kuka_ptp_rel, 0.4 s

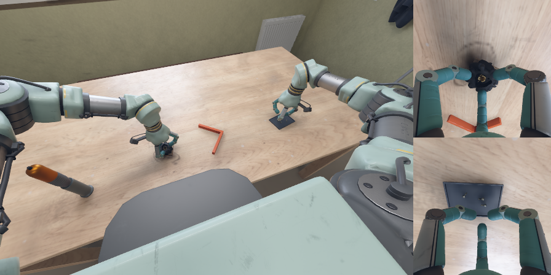R joints 66 69 -76 74 -124 94 83, 466 -557 797, 0 1 -100, 29 96 1, 23, tips 0 -20 132, 17 10 132, -17 10 132. L joints 95 13 -123 95 -104 66 98, 475 38 787, -2 -3 -100, 79 61 -3, 42, tips 0 30 132, 26 -14 132, -24 -14 132. Torso joints 327. Base. Camera 94 -27 1351, 54 -19 -82, -33 -94 0

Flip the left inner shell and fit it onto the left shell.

R: GRIP(23.2)
L: PTP_REL {A1 0.01, A2 0.00, A3 0.00, A4 0.04, A5 -0.03, A6 0.00, A7 0.05}
L: GRIP(51.6)
L: SET_thumb({thumb_x 0.0, thumb_y 6.1, thumb_z 2.9})
L: SET_index({index_x 7.0, index_y -4.1, index_z 3.1})
L: SET_middle({middle_x -9.0, middle_y -5.1, middle_z 3.1})
